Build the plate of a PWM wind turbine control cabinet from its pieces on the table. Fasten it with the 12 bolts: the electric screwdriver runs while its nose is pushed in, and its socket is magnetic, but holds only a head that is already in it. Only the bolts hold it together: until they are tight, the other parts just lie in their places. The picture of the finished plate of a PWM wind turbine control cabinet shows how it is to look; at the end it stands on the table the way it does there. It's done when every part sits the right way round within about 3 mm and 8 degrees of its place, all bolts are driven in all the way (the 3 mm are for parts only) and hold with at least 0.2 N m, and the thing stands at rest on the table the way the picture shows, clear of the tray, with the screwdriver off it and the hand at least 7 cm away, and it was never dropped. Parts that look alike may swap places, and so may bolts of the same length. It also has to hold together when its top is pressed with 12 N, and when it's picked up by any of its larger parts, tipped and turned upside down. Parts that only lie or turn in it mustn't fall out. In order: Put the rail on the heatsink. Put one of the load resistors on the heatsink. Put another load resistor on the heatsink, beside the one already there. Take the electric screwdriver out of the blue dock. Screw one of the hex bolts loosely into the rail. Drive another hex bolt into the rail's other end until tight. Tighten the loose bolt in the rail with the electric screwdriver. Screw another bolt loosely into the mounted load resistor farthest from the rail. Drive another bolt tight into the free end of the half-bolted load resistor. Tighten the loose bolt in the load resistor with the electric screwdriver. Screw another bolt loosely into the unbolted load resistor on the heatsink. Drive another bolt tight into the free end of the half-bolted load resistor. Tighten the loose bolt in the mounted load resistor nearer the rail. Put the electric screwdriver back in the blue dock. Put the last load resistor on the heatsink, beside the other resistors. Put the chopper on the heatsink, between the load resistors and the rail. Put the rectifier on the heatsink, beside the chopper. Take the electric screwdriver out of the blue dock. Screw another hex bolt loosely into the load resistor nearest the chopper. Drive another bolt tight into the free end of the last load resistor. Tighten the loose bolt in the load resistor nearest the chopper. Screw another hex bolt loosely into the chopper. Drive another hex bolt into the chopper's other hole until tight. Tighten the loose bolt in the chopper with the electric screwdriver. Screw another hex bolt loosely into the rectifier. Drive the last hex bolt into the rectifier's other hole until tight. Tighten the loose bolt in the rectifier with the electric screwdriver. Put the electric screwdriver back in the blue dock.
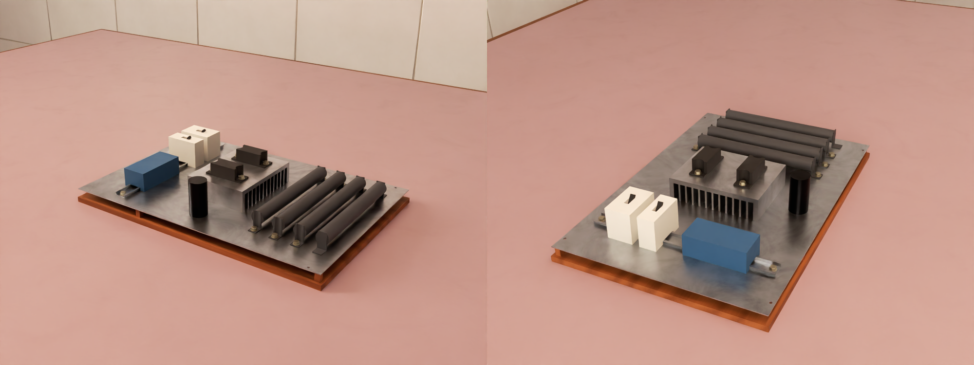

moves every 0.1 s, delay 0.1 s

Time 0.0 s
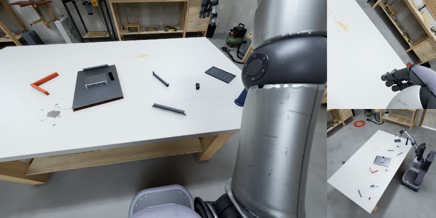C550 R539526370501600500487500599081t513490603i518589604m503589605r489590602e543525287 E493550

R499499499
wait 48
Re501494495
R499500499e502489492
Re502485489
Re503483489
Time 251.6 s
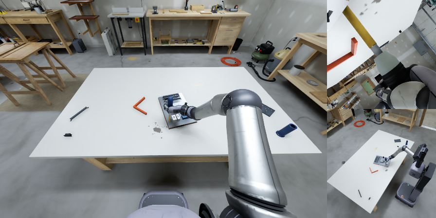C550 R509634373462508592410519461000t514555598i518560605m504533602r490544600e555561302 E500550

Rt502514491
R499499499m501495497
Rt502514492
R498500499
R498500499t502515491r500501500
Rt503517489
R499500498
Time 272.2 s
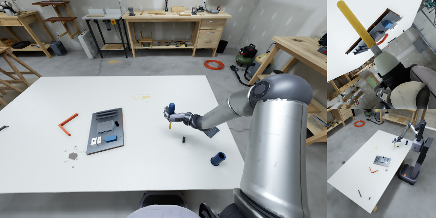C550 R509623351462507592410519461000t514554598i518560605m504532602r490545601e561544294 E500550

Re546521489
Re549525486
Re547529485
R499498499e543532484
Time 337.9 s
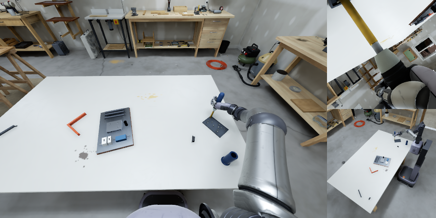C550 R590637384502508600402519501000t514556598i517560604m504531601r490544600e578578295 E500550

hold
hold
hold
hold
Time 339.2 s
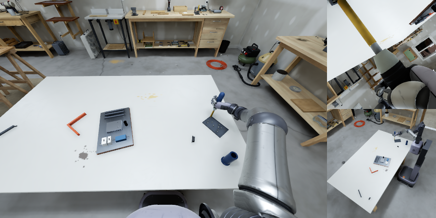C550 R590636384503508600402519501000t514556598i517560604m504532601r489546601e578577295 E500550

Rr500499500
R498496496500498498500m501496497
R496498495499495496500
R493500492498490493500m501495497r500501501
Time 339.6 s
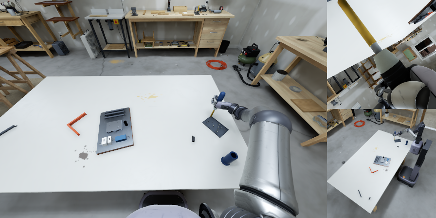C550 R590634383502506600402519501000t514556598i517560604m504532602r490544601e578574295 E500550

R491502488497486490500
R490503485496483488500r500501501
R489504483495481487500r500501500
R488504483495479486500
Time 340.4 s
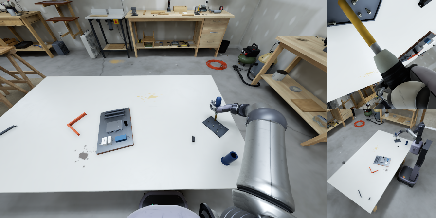C550 R583637375470517594416541466000t514556598i517560604m504531601r490546601e575574296 E500550

R488503483495479485500t503514491r500499500
R487503483495479486500r500501501
R487503484496478486500r500503501
R486503484496478485500
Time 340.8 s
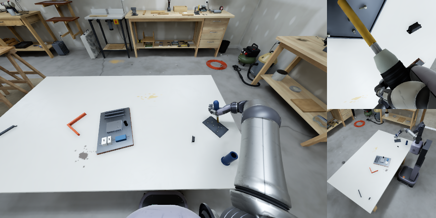C550 R579639369453528584433551446000t514555598i517560604m504532601r490544601e572573298 E500550

R486504484497479485500r500501500
R486504484500479485500r500497499
R486504483502479486500t502513492i500493499m500497499
R486504482504479486500t502513491r500498499
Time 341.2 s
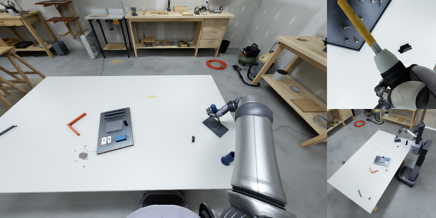C550 R574641364440539570457558431000t514556598i517560604m504532601r490546601e567571300 E500550

R486504482505479486500i500492499m500496498r500502501e481482504
R486504482506479486500r500503501
R486504483507479487500t502512493r500502501
R485504483507478487500r500499500
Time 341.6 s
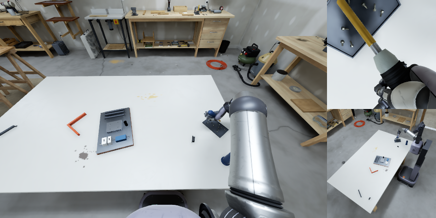C550 R570643359432545558483567428000t515556597i518561605m504532602r490546602e561566302 E500550

R486504484507478487500t501512493r500497499
R486504484507479486500t502514490r500499499
R486504483507479486500t502515490r500502500
R486506484507480487500
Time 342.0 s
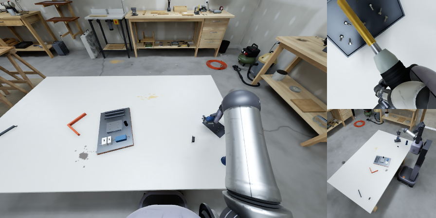C550 R565645353426551545509573433000t514555598i518560605m504532602r490545601e553562303 E500550

R487508485506480488500t502512492r500499500
R489513489506483489500t501512492r500497499
R493518492506485491500
R496523495505488493500r500499500
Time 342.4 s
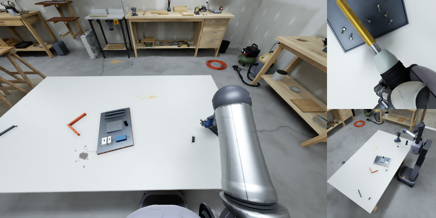C550 R561649349425557533533575443000t514556598i518560605m504532602r490545601e546558303 E500550

R498526497505490495500r500502501
R499525498504492496500t502512493m501496497
R499522499504493497500
R499516499503495497500r500499500
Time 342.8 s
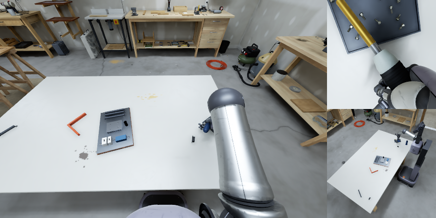C550 R560657348425560526544576452000t514556598i518560605m504532602r490546601e544562304 E500550

R499510499t502514491
hold
R499501499r500501500
Rr500502500
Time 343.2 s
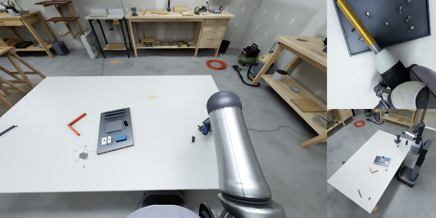C550 R560662348425561525547576456000t514555598i518560605m504531601r490545601e544565304 E500550

hold
R499498499500500499500r500498499
Rt502513492
Rm500497499
Rt503513492
Rt503514491r500501501
Rr500502501
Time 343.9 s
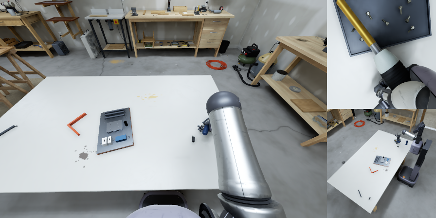C550 R560662348425561525548576456000t514555598i518560605m504532602r489544601e544565304 E500550

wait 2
Rr500499500
R499500500
R499501501500501499500t502513492
R499502502r500501500
R499502502r500502500
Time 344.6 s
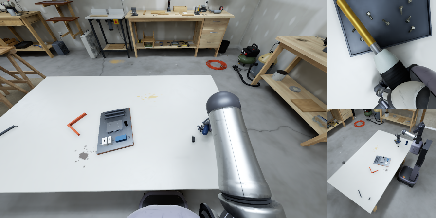C550 R560662348425561525548576456000t514555598i518560605m504532602r489545602e544565305 E500550

R498502502
Rt502514491r500499499
Rr501496499
Rr501497499
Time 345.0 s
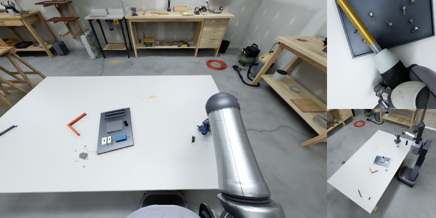C550 R560663349426562525548576456000t514555598i518560605m504532602r489547601e544567305 E500550

Rr500499500
Ri499492498m501496497r500501501
hold
Rr500501501
Rt503513492m501496498r500501500
R500498500
R502498501
R502498502r500498499
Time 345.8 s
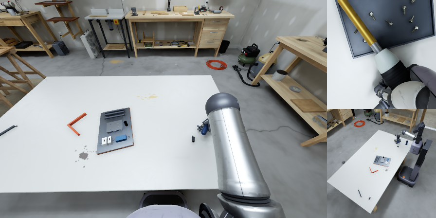C550 R560663349426562526548576456000t514555598i518560604m504532601r490546602e544567305 E500550

hold
R500498500
hold
Rr500501500
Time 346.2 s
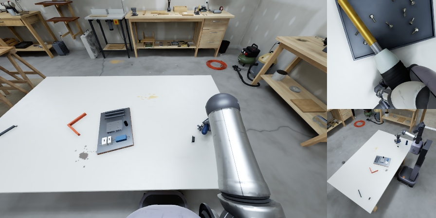C550 R561663350426562526548576456000t514555598i518560604m504532601r490545601e545567305 E500550

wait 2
Rr500499500
R498499498
R497499498501500500500
R497499499505502504500t504514491
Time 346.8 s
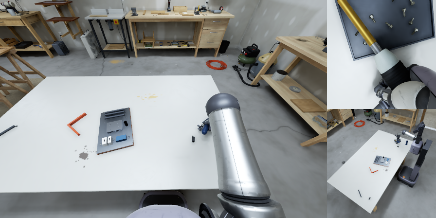C550 R561663350426562526548576456000t514555598i518560604m504532601r490545601e545567305 E500550

R497498500508504509500r500501500
R500497501508504509500
R502497502
Rr500499500
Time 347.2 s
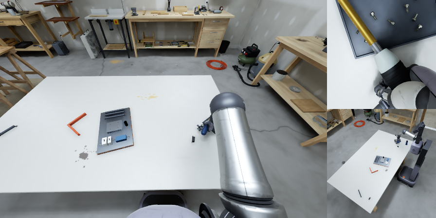C550 R560663350423555532541582459000t514556598i518560604m504532601r490545601e548566304 E500550

R501498501t503513492
hold
Rr500501500
hold
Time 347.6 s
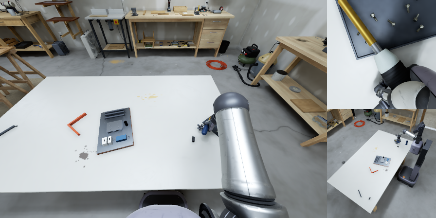C550 R561663350422552534538583461000t514555598i517560604m504532601r490545601e550566304 E500550

Rt504514491
Rr500499500
R500499500
R498499499
R497498499501501502500
R497497499505503507500r500501500
R498497500508504509500
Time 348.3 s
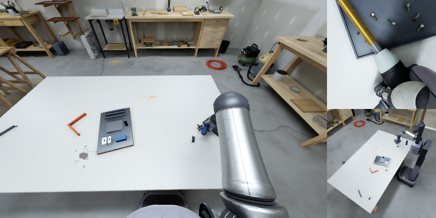C550 R560663350422551535537584461000t514556598i518560604m504532601r490545601e550565304 E500550

R500497501506503508500
R502498501t503513492r500499500
R501498501
hold
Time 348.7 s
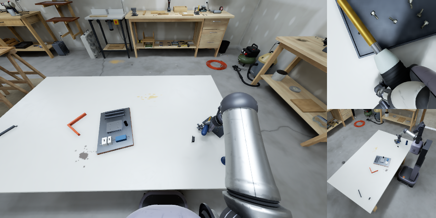C550 R560662351419542541529589465000t514555598i518560604m504532601r490545601e554565303 E500550

Rr500501500
Rt504514491
hold
Rr500499500
hold
R499499500
R497499499500500500500
R497498499503502504500r500501500
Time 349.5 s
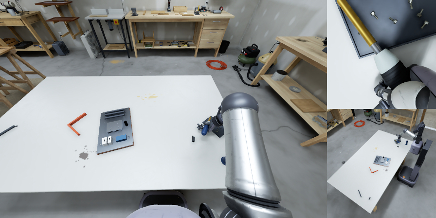C550 R561662351419542541528589465000t514556598i518560604m504532601r490545601e555565303 E500550

R497497499507504509500
R500496500507504510500t503513492
R502496501r500498499
R502497501
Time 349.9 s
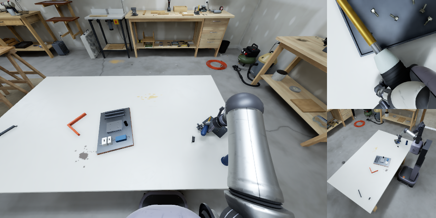C550 R560661351418534546521593469000t514556598i518560604m504532601r490546601e558565302 E500550

hold
R500499500t504514491r500500501
hold
Rr500501501
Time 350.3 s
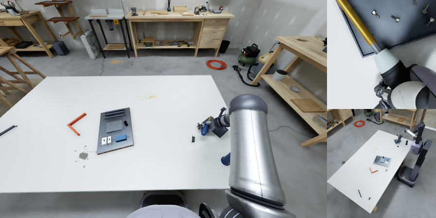C550 R561661352418530548518594471000t514556598i518560604m504532601r490545601e560565302 E500550

Rr500502501
hold
Rr500501500
Rt503513492i500493499
R499498499r500499499
R499496498r500498499
R499494497r500497499
R498490495
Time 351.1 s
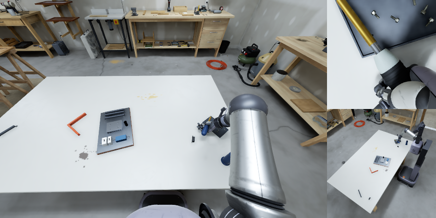C550 R561661351418531548518594471000t514555598i518560605m504532601r490546601e560565302 E500550

R498483493r500499500
R498480493i499492498r500502501
R498482494r500503501
R499487496
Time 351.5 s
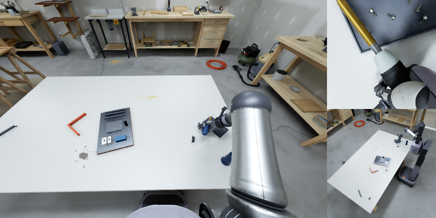C550 R560657350417530548518594471000t514555598i518560605m504532601r490545601e560561301 E500550

R499491497r500500499
R499492498499501500500i500493499r500497499
R500488499497504500500t504514491r500496499
R501483501494507501500r500498499
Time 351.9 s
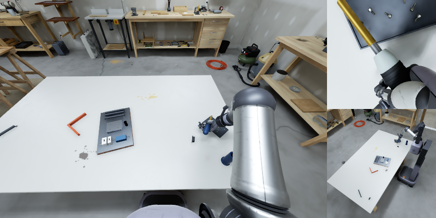C550 R560654349418530548518594471000t514555598i518560604m504532601r490546601e559558300 E500550

R504479502490511502500r500502501
R507480504488514504500i499492498r500504501
R511483506486516505500t503513492r500502501
R514487507485517506500r500499499
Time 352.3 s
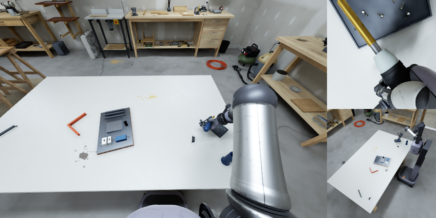C550 R562648350422533553512591461000t515556598i518560605m504532601r489546601e557555300 E500550

R515489507485517506500t502513492m500497498r501496499
R516489507485517507500t503514491r500497499
R516489507485518507500r500499500
R516489506485518507500r499503501
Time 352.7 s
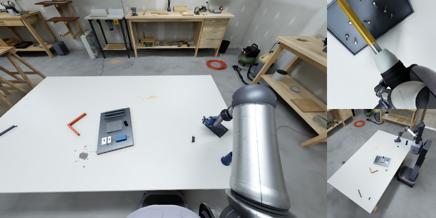C550 R567645353430537562497584446000t514555598i518560604m504532601r490544601e557556300 E500550

R515490506486518508500m500497499r500504501
R515490507487517509500r500502501
R514490507488517510500t502513492r500498499
R514490508488518511500
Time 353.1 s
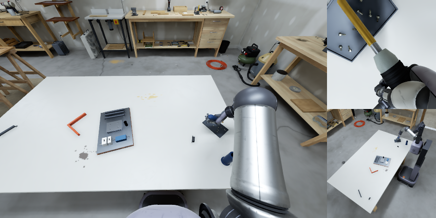C550 R572642355440542568478573436000t514556598i518560604m504533602r489547602e560558300 E500550

R515490507489518512500
R515490508489518513500t502514491m500495497r500500501
R515490508490518513500
R515490508490517513500r500502501
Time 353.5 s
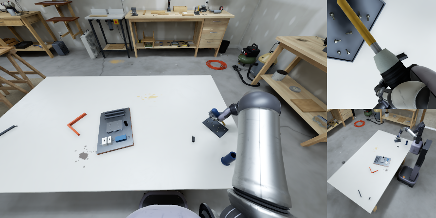C550 R578640358448543574456561434000t514555598i518560604m504533602r489545601e565562299 E500550

R515490507490517512500r500503501
R514491506491515511500
R511492505492513509500t502513492r500500499
R507494504494510507500i500493499r500497499
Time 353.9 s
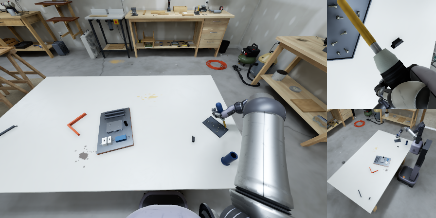C550 R583638361457545578436546438000t514556598i518560604m504532602r489548602e570566298 E500550

R504496502r501496498
Rt502514491
Ri499492499r500501500
Rr500501501
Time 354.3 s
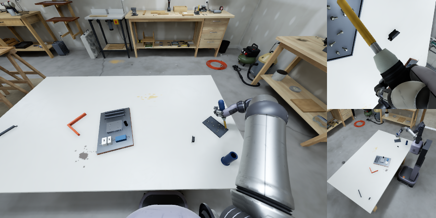C550 R585637362460547579429539442000t514555598i518561604m504532602r490545601e572568297 E500550

hold
Rt502513492r500499500
Rr500501500
hold
Rt502514491
Rr500498500
Rr500498499
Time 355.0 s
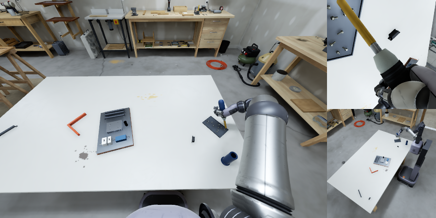C550 R585637363461546579428539442000t514555598i517561605m504532602r490547602e572568297 E500550

hold
Ri500492498r500502501
Rm501495497r500501501
hold
Rt501513492
Rm501495497r500501500
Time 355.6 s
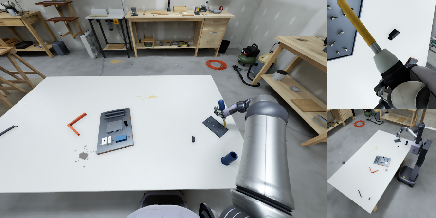C550 R585637363461546579428539442000t514556598i518560604m504532602r490546602e572568297 E500550

Rt502513492m501494496
hold
Rt503514491m501495497r500498499 B500501500
Rm501496498r500497499 B497507500
B494517500
